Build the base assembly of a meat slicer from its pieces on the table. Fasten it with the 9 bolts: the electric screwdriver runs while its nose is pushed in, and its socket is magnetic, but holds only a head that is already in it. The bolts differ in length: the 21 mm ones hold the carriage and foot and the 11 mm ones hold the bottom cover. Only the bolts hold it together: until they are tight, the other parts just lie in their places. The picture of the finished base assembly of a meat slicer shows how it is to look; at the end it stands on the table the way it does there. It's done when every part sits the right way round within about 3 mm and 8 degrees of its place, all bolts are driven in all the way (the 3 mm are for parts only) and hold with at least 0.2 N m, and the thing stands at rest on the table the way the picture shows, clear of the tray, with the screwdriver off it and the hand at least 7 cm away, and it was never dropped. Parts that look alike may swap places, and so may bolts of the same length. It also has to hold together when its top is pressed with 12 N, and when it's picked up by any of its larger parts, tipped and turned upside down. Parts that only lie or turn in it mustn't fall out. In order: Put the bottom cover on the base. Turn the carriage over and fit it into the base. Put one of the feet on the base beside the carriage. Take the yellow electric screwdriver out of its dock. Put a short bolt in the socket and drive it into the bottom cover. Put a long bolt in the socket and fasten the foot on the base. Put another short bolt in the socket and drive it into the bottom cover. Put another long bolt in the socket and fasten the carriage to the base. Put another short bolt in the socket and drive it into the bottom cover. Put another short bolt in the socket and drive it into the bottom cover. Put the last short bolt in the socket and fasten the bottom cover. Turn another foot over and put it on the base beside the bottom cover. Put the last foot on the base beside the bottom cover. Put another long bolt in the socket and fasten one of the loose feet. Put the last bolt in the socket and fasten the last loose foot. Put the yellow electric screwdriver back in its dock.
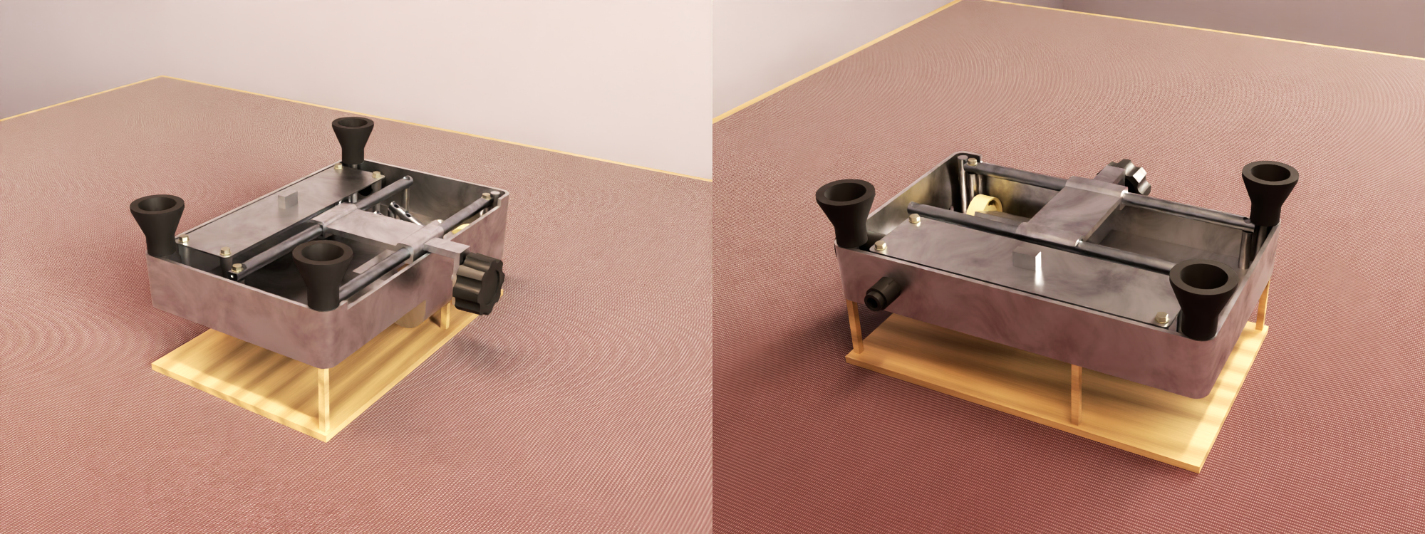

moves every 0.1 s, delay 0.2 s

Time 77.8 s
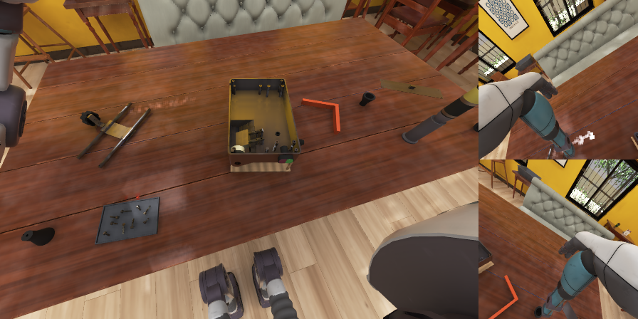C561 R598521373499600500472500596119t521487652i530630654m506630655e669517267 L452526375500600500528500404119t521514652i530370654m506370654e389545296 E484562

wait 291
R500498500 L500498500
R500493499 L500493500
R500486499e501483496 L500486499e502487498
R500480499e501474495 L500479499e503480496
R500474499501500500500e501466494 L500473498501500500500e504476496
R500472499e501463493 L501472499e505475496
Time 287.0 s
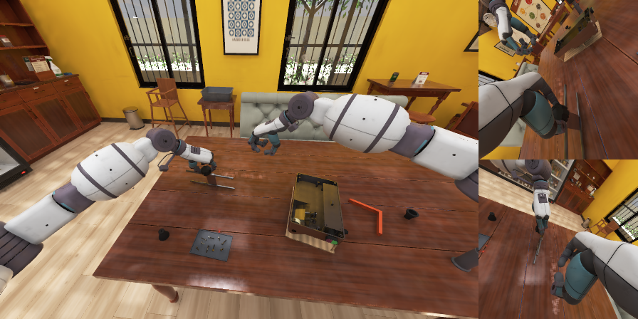C538 R525599387499600500413499550006t525540633i527577635m509554593e632553299 L460625383505594533402511485021t521470653i522414655m509445578e363594275 E500538

L490524472496505490500
L491527474496506491500
L492529476496507492500
L493529481496508493500
L495528484496508494500
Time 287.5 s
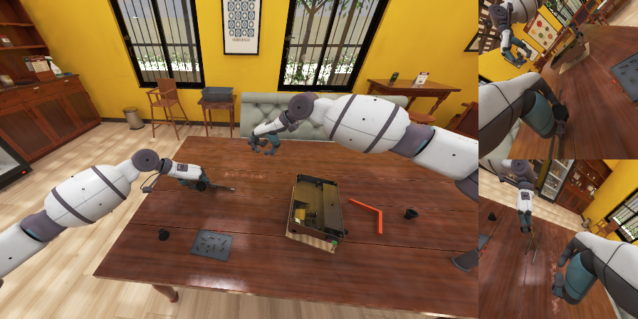C538 R525599387499600500413499550006t525540633i527577635m509554593e632553299 L455636368524593528404526493021t521470653i522414655m509445578e356599261 E500538

L496524489497508495500
L498522492497507497500
L498518494497506498500t503475493e505506502
L498516495497505498500
L499513497498504499500
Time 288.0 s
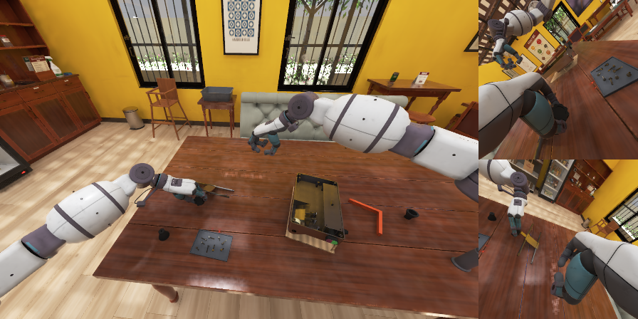C538 R525599387500600500413499550006t525540633i527577635m509554593e632553299 L454647361535592520406535504021t521470653i522414655m509445578e358604257 E500538

L500510497498503499500
L500506498498502500500
L499504499499502500500
hold
hold
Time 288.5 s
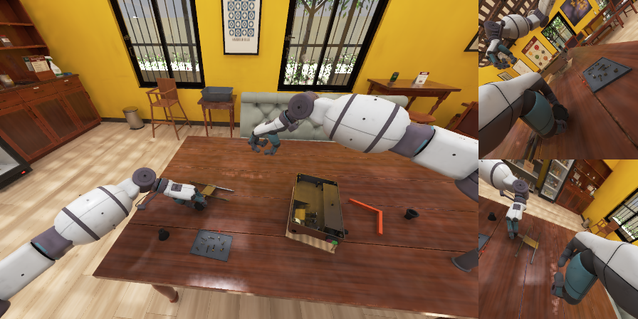C538 R525599387500600500413499550006t525540633i527577635m509554593e632553299 L453653359538591515408538509021t521470653i522414655m509445578e360607257 E500538

hold
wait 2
L500501500t502481495i503519495
Lt501494499i501507499
Lt500501500i500499500
hold
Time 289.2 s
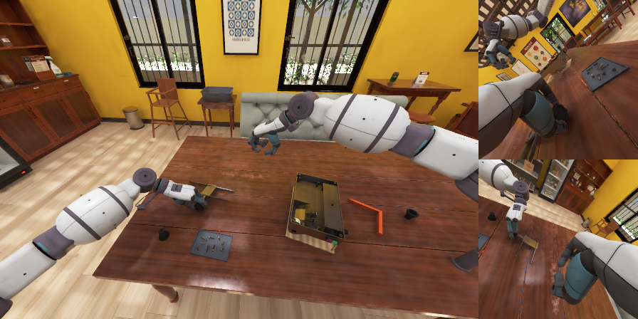C538 R525599387500600500413499550006t525540633i527577635m509554593e632553299 L453654359539591515408538510021t521471653i522414655m509445578e360607258 E500538

Li500499500
Lt500500499i500499500
Lt500502500i500497500
Lt500506500i499493500m500501504
Lt500509500i499491500m500500507
Li499494500m500500507
Lt500503500m500500508
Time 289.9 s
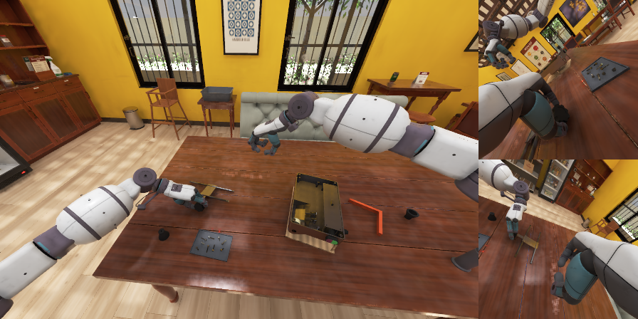C538 R525599387500600500413499550006t525540633i527577635m509554593e632553299 L453654359539591515408537510033t522479653i522405655m509445582e360607258 E500538

Lm500500507
Lm500501506
Lm500500503
hold
hold
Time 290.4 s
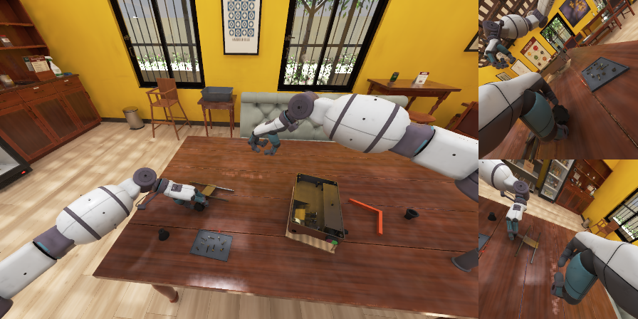C538 R525599387500600500413499550006t525540633i527577635m509554593e632553299 L453654359538591515408537510037t521482653i521403655m509446592e360607258 E500538

hold
Lt500499500
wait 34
Rt499499502i499502503
Rt500492510i497512513
Rt500476519i495531519
Rt501458518i496543514
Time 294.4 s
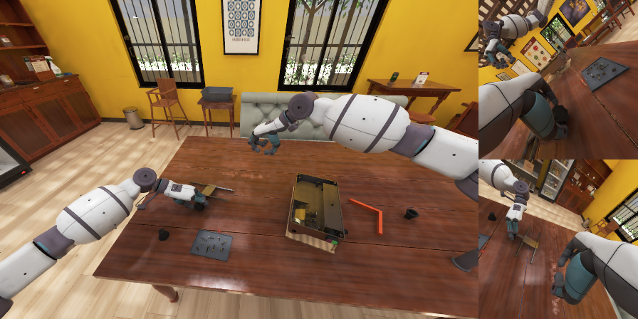C538 R525599387500600500413499550006t525539633i526578636m509554593e632553299 L453654359538591515408537510036t521481653i521403655m509446592e360607258 E500538

Rt499461510i498537504
Rt498471500i501518498
Rt497486497i501507498
hold
hold
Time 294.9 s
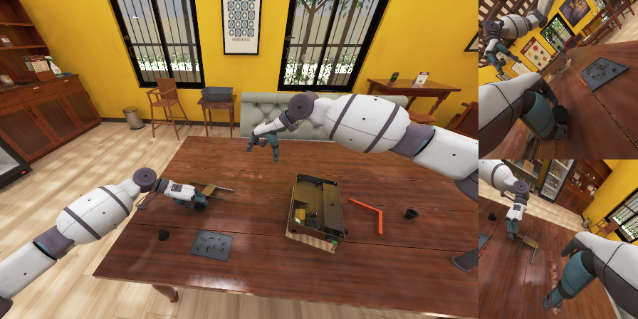C538 R525599387500600500413499550077t524493654i521626654m509554593e632553299 L453654359538591515408537510036t521481653i521403655m509446592e360607258 E500538

hold
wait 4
Rt500505501i500499500
R498501500t500510501i500496501 L500498500
R496503501499500501500t500513501i500493501 L500496499
R491507501497499502500t499513501i499493500 L499491499
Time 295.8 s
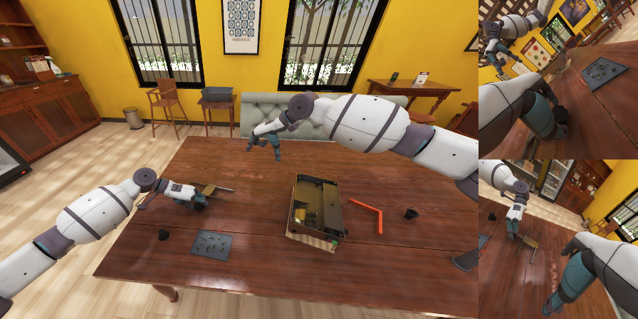C538 R525599387500600500413499550081t522489652i522626654m509554593e632553299 L453654359538591515408537510036t521481653i521403655m509446592e360607258 E500538

R487510502496498503500t499511501i499494499 L497486499
R481514503495498503500t500511500i500494498 L495480499
R477518503494498504500t500511500i500494499 L494476499500499501500
R474520502493497505500t500504500i500492500 L490474501499496501500e488483498
R473520503493497506500t500504500i500494500 L485474503499493502500
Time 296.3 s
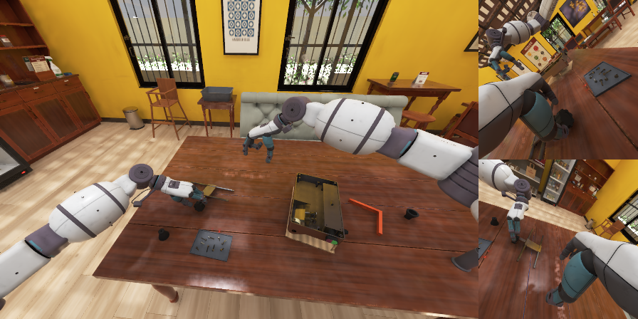C538 R517605387495600492412499548053t521510653i522611654m509554593e625557304 L451646358538591515407537509036t521481653i521403655m509446592e358604257 E500538

R473520503492497506500t500503500i500495500 L480477505499490503500
R472522502492497505500i500495500e475515513 L476481505498487504500
R472521502493497505500t500501500i500498500 L472481507497484504500
R472520502493497505500t500504500i500494500m500500498 L469482508497483504500
R473522501492497505500t500507500i500493500m500499496 L467483508496482505500
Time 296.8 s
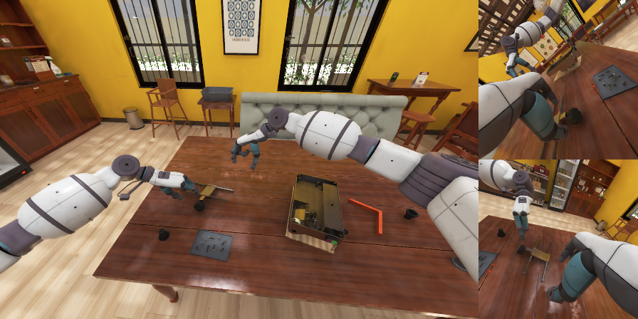C538 R502616388486597478410496543044t521514653i522603655m509554593e612566310 L440634361529594518406531489036t521481653i521403655m509445592e349593253 E500538

R473522501492498505500i500493500 L467483507496482505500
R473522501492498505500t500498500i500502500m500500502 L466482507496482504500
R472522500493497504500e470516509 L466483506496482504500e484473487
R472522499493497504500 L466483505496482504500
R472521499492497504500 L466483504495482504500
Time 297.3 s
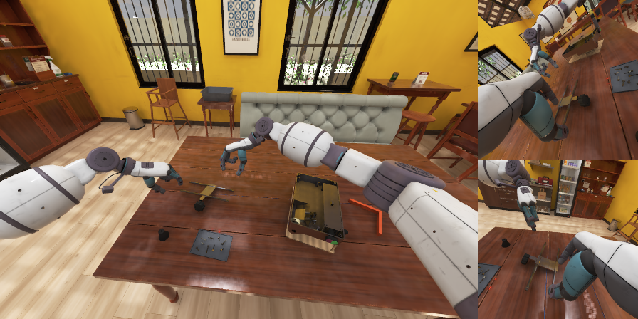C538 R489626388479591465408495539037t521518653i522598655m509554591e600575314 L424626364517597518411523460036t521481653i521403655m509445592e342583247 E500538

R473521499492497504500 L466481505495482503500
R472522498492497504500 L465482504495482503500
R473522498492498504500e463513504 L463482503495482503500
R474521497492498504500 L463482502494482503500
R477518497493498503500 L463482502494482502500
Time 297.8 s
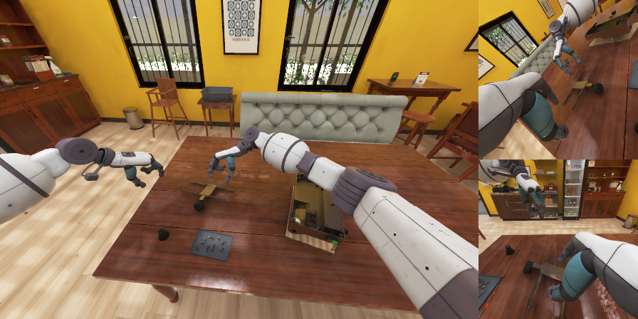C538 R474636386475583451407493535042t521515653i522601655m509554593e582583318 L406617366506599512428513432036t521481653i521403655m509445592e336571242 E500538

R480516497495498503500 L464484502494483501500
R486511499496498502500 L467485501495485501500
R491507499 L473488499496487501500
R495503500499500500500 L481491499497490501500
L489494499498494501500
